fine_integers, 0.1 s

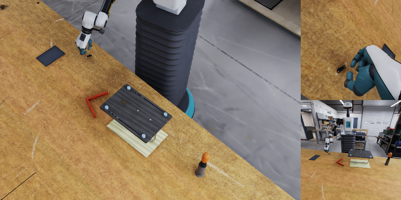R 272 -390 37, -21 1 -98, 97 -12 -21, 4, tips 18 33 106, 18 61 108, 7 43 74, -10 40 66, -21 39 60. Base. Camera 1486 598 1703, -53 -24 -81, -47 88 5
27217,-39046,3664,-22379,-19755,2287,441,1750,3279,10644,1796,6119,10761,658,4320,7412,-976,4018,6613,-2106,3943,5985,0,0,0

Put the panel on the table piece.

27578,-38951,3763,-20545,-21286,2416,422,1756,3285,10643,1782,6119,10753,652,4334,7361,-981,3994,6534,-2127,3943,5958,-5,-3,-3
